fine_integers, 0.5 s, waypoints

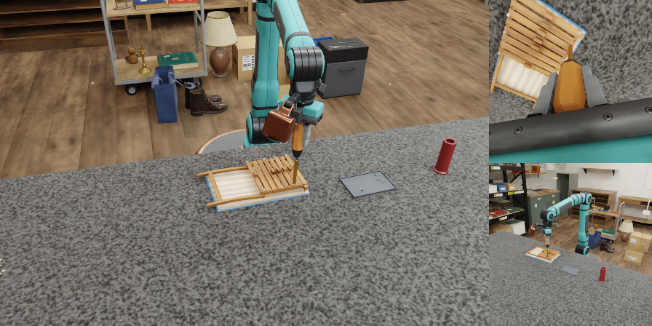R 584 -250 189, 1 -1 -100, 88 48 0, 31. Base. Camera 1378 -928 855, -69 43 -58, 53 85 0
58443,-24999,18924,16034,26884,-35,3141,0,0,0

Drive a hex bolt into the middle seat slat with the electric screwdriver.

58659,-25228,18983,10256,29612,17,2129,-3,-1,-2
